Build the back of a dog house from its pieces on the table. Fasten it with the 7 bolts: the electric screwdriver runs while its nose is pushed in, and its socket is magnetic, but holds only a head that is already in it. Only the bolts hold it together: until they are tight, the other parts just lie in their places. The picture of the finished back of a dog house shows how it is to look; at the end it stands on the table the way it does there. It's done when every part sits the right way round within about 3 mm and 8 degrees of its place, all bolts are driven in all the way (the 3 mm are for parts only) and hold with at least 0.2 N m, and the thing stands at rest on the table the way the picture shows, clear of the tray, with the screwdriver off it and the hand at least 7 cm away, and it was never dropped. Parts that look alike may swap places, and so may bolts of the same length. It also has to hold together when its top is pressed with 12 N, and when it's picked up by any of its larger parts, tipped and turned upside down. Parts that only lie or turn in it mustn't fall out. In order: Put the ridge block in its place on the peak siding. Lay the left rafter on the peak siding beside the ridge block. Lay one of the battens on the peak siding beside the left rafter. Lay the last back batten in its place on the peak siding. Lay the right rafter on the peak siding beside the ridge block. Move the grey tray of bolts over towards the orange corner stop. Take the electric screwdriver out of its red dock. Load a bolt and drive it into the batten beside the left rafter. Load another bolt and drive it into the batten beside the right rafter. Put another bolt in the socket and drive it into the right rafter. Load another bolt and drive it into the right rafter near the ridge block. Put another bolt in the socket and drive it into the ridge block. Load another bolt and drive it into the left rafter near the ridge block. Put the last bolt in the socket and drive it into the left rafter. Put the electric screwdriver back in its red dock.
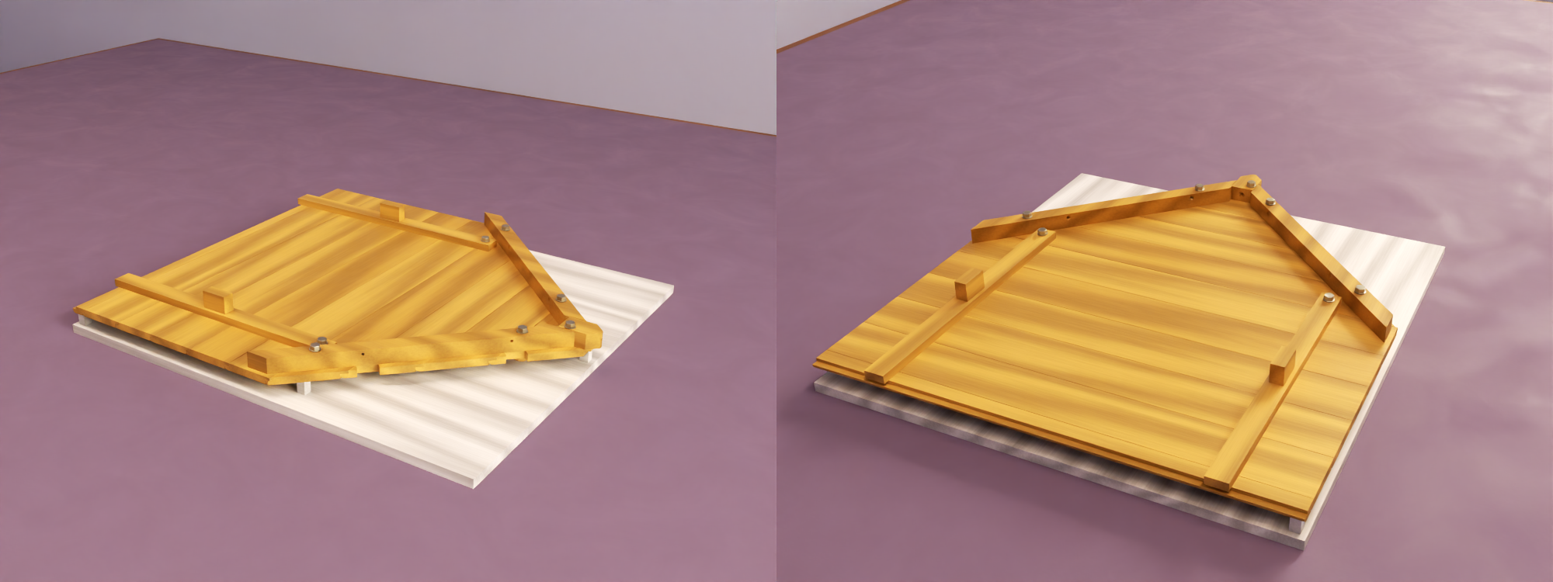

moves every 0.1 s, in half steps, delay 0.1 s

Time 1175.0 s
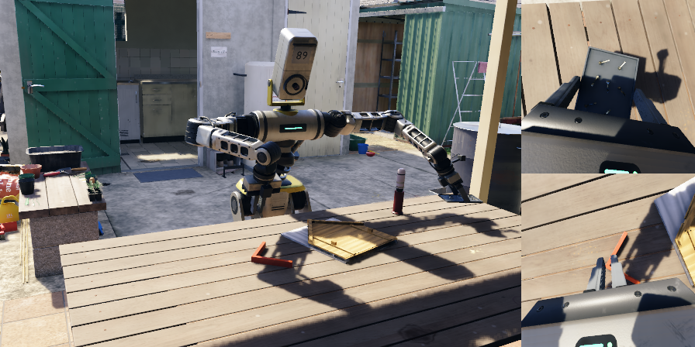C514 R497626618486594532591499541012e448568646 L707643724557582498497500400095e646574787

L445484443500528500500
L443486444500528500500
L443488447500528500500
L443488450499528498500
L438486451499528498500
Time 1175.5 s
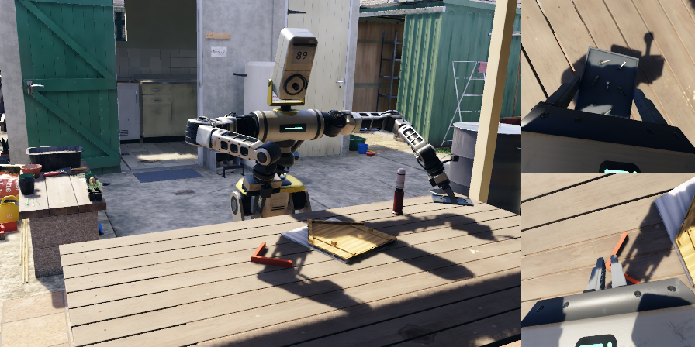C514 R497626618486594532591499541012e448568646 L693641710555582484472500404095e646575786

L435484453500528500500
L435484453500526500500
L436486452500526500500
L440490454500526500500
L440492457498524501500
